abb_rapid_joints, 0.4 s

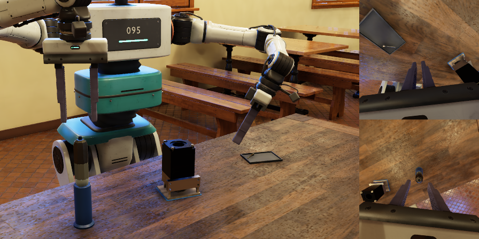R joints 107 50 -91 81 -81 104 -124, 511 -331 1024, 0 0 -100, -42 -91 0, 52. L joints 81 57 -90 96 -69 78 79, 421 210 849, -21 -40 -89, 71 -69 14, 14. Torso joints 321. Base. Camera 1440 -697 1311, -79 54 -29, 56 83 2
T_ROB_R: MoveAbsJ [107.5,50.4,-91.2,81.0,-80.9,103.7,-123.7], vmax, fine, tool0;
T_ROB_R: g_MoveTo 52.3;
T_ROB_L: MoveAbsJ [81.1,56.8,-89.9,96.4,-68.6,78.4,79.5], vmax, fine, tool0;
T_ROB_L: g_MoveTo 14.4;
Set_torso [320.6];
Set_base [0.0,0.0,0.0];

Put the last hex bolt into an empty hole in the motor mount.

T_ROB_L: MoveAbsJ [84.9,59.8,-95.1,103.2,-79.0,80.8,115.6], vmax, fine, tool0;
